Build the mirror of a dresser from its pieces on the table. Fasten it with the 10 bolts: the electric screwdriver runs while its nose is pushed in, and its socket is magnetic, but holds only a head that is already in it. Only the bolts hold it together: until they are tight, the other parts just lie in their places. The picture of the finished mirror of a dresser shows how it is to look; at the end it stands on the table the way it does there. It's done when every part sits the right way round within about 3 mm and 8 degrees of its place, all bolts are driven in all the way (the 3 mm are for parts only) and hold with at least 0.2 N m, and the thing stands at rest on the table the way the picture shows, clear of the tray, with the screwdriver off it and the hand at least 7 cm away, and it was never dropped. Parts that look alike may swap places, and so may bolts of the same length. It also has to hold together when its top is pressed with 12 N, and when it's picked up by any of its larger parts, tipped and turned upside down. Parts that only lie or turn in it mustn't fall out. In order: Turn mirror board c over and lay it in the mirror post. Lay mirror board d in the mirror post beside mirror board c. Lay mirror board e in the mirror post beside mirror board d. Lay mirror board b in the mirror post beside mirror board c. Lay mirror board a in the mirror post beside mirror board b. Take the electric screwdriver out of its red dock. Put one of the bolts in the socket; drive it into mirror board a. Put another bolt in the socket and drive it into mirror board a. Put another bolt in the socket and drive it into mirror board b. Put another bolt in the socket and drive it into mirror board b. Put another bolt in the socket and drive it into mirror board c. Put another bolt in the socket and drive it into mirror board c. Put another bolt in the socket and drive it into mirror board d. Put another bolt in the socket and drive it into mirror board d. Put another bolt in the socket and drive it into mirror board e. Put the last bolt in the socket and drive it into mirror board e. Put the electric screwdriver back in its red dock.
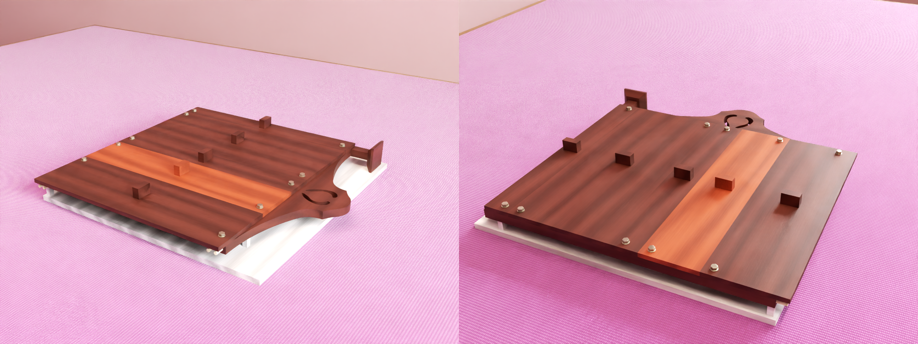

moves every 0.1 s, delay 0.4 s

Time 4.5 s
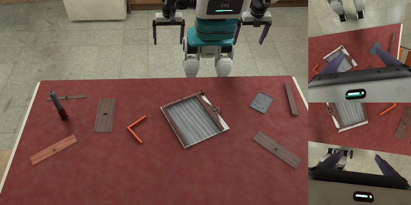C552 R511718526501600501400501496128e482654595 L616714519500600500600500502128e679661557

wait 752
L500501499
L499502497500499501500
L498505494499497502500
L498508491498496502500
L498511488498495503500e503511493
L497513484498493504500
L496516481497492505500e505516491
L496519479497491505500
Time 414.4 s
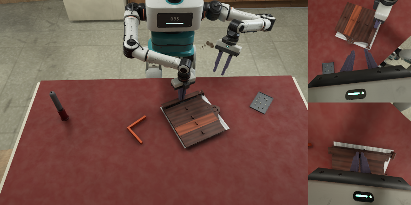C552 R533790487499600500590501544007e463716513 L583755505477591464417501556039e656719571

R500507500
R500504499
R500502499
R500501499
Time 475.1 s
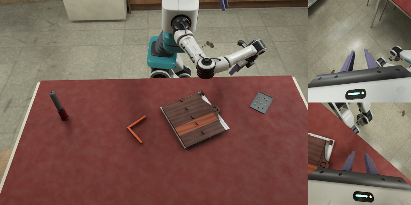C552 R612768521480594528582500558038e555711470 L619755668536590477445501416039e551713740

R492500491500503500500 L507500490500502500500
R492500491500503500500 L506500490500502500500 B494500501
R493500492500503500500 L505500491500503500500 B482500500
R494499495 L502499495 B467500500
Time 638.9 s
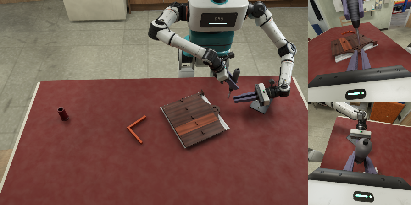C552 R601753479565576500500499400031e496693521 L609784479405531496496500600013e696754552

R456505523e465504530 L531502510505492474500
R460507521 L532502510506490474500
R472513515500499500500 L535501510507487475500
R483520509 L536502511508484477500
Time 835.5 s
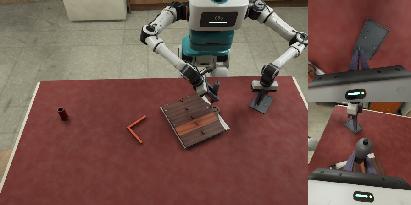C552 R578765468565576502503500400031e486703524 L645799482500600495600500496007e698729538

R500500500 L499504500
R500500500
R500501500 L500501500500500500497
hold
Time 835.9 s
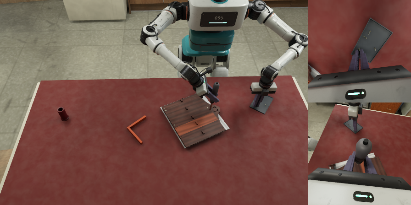C552 R578767467565576502503500400031e486704524 L645803482500600495600500501007e697730539

R499501500
R500502500 L500501500500500500506
R500503500
L500501500500500500497
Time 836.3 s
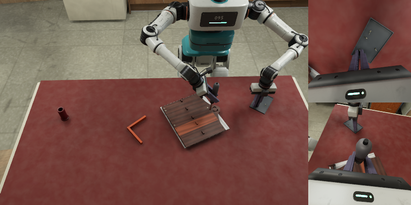C552 R578767467565576502503500400031e486704523 L645804482500600495600500501007e697731538

hold
hold
L500501500500500500506
hold
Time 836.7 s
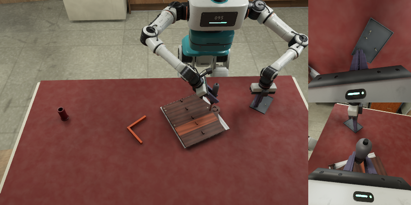C552 R578769467565576502503500400031e486704523 L645804481500600495600500501002e697731538

L500501500500500500506
hold
hold
hold
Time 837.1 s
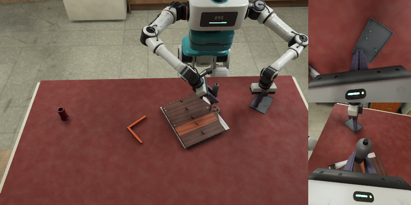C552 R578769467565576502503500400031e486704523 L645804481500600495600500501002e697731538

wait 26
R500500500 L500499500
R500502500 L500493500
R500504500 L500485500
R500507500 L500477500501499500500
R500508500 L498475501504495500500
R500507500 L491481501510488501500
L485489503516482502500
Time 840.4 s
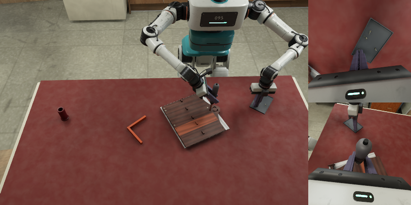C552 R578769467565576502503500400031e486705523 L645802482500600495600500501002e697730538

L482495503519479504500
R500506500 L481498502519478505500
L480499502518478507500
L479498502517478508500
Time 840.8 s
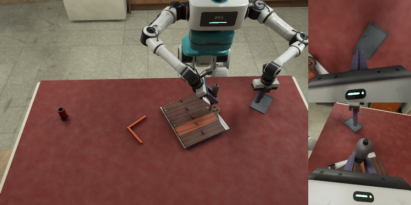C552 R578770467565576502503500400031e487705523 L643793482499600502599501510002e695727535

R500506500 L479498501516478510500
L479497500516478512500
R500506500 L478497499515478513500
L477497498513478514500
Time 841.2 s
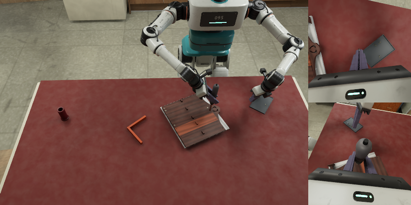C552 R578770467565576502503500400031e487705523 L635791483486595529591501542002e684728528

R500506500 L477496497512478515500
L478495496511478516500
R500506500 L478495495510477517500
L478495494508477519500
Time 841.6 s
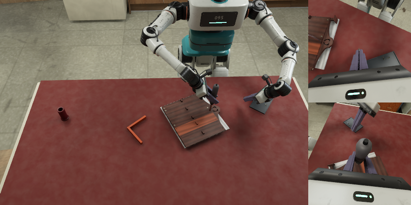C552 R578770467565576502503500400031e487705523 L627790484462583541574501568002e679733526

R500506500 L479495493506478519500
L480495493505479519500
R500506500 L482495493503480518500
L486496494502483515500
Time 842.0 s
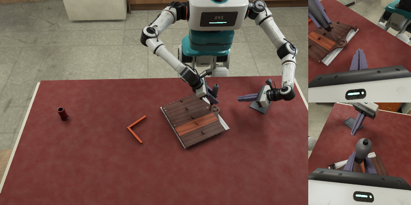C552 R578770467565576502503500400031e487705523 L615788482428560534543500590002e683741531

R500506500 L491497496501488510500
L494498497500493507500
R500506500
hold
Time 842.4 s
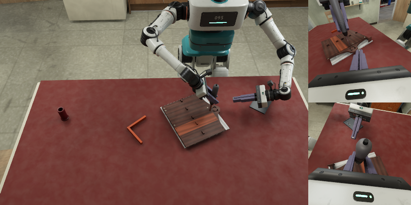C552 R578770467565576502503500400031e487705523 L606786480407535510511501599002e689752544

R500507500 L500501500501500500500
L500501500
hold
hold
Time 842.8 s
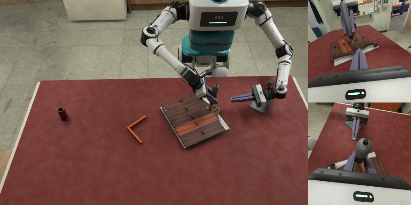C552 R578770467565576502503500400031e487706523 L603785478403524498499501600002e691757549

hold
hold
hold
hold
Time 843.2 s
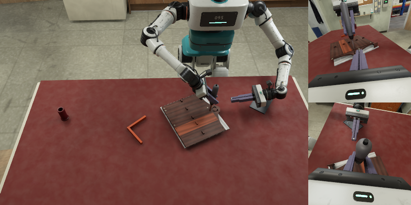C552 R578771467565576502503500400031e487706523 L603785479403524499499500600002e691757549

hold
hold
hold
R500505500
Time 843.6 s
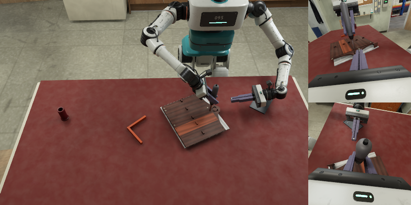C552 R578771467565576502503500400031e487706523 L603785479403524499499500600002e691757549

hold
hold
hold
hold
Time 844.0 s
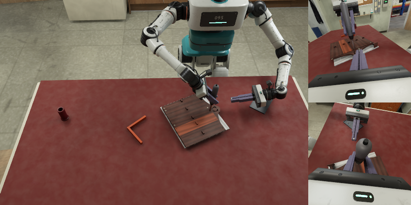C552 R578771467565576502503500400031e487706523 L603785479403524499499500600002e691757549

hold
hold
hold
hold
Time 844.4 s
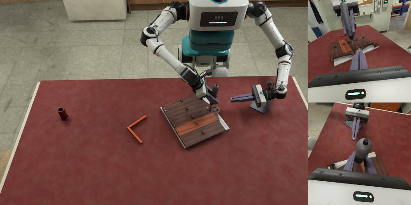C552 R578771467565576502503500400031e487706523 L603785479403524499499500600002e691757549

R500504500
R500502500
R500500500500499500500
R500500501500498500500
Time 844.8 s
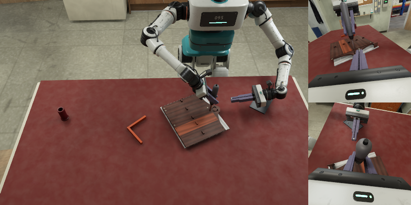C552 R578771467565576502503500400031e487706523 L603785479403524499499500600002e691757549

R500501501500497500500
R500501501500496500500
R500500501500496500500
R500499501
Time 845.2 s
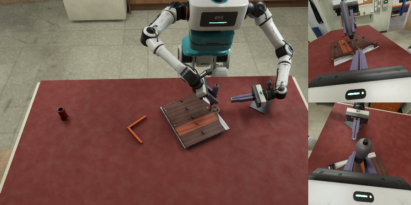C552 R578770467565576502503500400031e487705523 L603785478403524499499500600002e691757549

R500496500500499500500
R500492500
R500487500
R500485500
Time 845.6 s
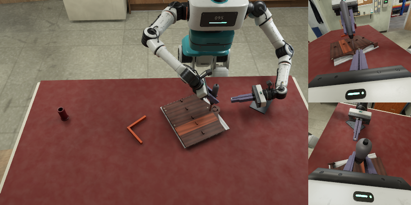C552 R578770468565576506509500400031e488706522 L603785478403524499499500600002e691757549

R499487500
hold
R500498500
hold
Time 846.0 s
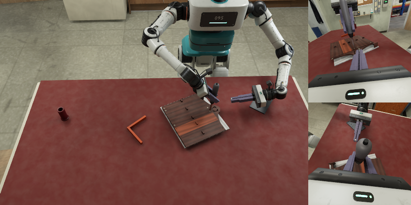C552 R578767468565576507510500401031e488705522 L603785478403524499499500600002e691757549

R500499500
hold
hold
hold
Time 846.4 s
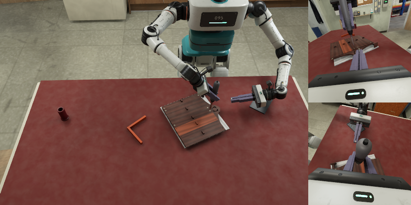C552 R578764468565576507510500401031e488704523 L603785478403524499499500600002e691757549

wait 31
R501497500
R503490501
R508482503500498500500
R517475507500494500500
R527473511500489500500
R538478516500483500500
R543485518499479500500
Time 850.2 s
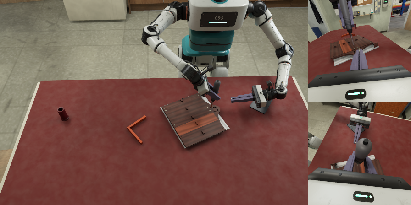C552 R579761468565576507511500401031e488703523 L603785478403524499499500600002e691757549

R542490517499480500500
R536492514500485500500
R525497510500493500500
R515500506
